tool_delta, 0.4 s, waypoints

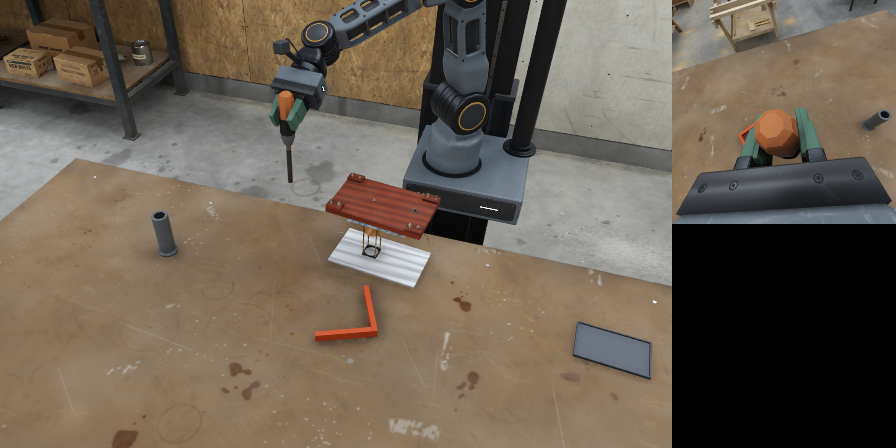R -102 585 1008, -38 47 -80, -91 0 43, 29. Base. Camera 979, 0 65 76, 100 0 0

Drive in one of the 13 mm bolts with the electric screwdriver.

R475434480509499495471 B500500500
